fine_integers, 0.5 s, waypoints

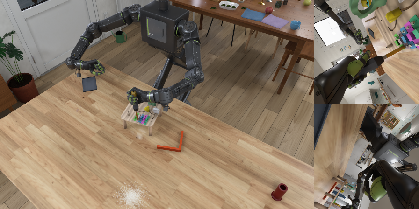R 474 -164 902, 16 98 -12, -99 16 -1, 0, tips 17 39 106, 19 51 108, 6 43 70, -10 41 62, -22 40 56. L 664 226 1001, 83 -47 -32, 51 86 7, 0, tips 65 -96 79, 21 -30 71, 5 -28 60, -11 -27 54, -27 -33 61. Base. Camera 1253 895 1890, -55 -43 -71, -60 80 -2
47379,-16351,90204,-11722,13669,10325,0,1714,3876,10575,1924,5093,10755,608,4327,6972,-961,4105,6218,-2171,4014,5634,66376,22642,100102,5532,18246,-2982,0,6519,-9562,7901,2143,-2979,7139,531,-2784,6035,-1120,-2695,5365,-2692,-3269,6113,0,0,0

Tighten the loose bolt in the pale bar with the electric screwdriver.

47402,-16321,90197,-11717,13670,10331,0,1727,4031,10497,1906,5073,10674,585,4305,7032,-963,4114,6203,-2151,4015,5627,66521,22631,99550,5528,18180,-2978,0,6354,-9600,7955,2086,-3020,6811,524,-2964,5964,-1157,-2892,5067,-2701,-3314,5968,-6,-1,1
